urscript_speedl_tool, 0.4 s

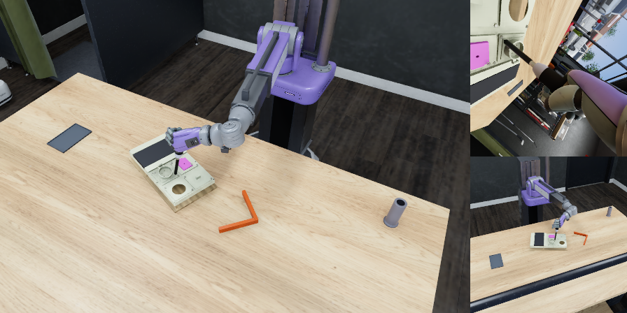R -206 820 919, -64 16 75, -72 20 -66, 0, tips 36 65 102, 19 31 74, 5 29 74, -8 26 70, -18 29 64. Base. Camera 1021, 1 71 71, 100 -1 0

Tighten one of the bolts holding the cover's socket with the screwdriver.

speedl(in_tool([-0.010, 0.048, 0.043, -0.01, 0.30, -0.36]), a=5)
rq_move(255)
set_thumb([0.000, 0.000, 0.000])
set_index([0.000, 0.000, 0.000])
set_middle([0.000, 0.000, 0.000])
set_ring([0.000, 0.000, 0.000])
set_little([0.000, 0.000, 0.000])
set_base([0.000, 0.000, 0.000])
